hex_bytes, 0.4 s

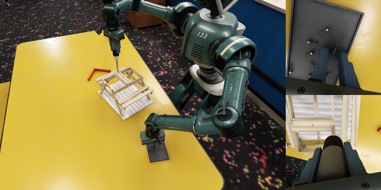R -152 565 931, 0 100 -1, -78 0 63, 36. L 45 869 503, 0 100 0, -98 0 -21, 18. Base. Camera 885, 0 70 71, 100 0 0

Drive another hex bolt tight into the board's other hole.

8067F57FD800800800FFF8BF801804800800800E40800800800
